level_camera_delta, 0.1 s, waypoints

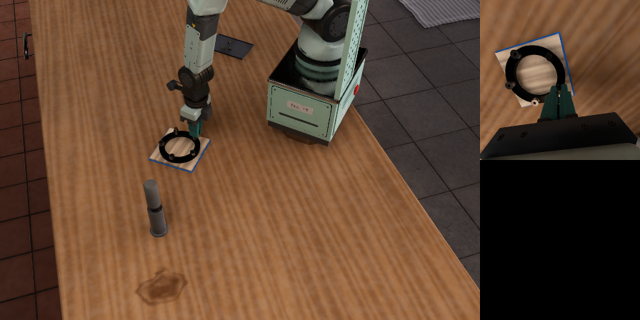R -129 1117 1100, -7 100 3, 43 1 90, 8. Camera 1928, 0 75 66, 100 0 0

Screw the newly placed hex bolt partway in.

R500501500500500500497
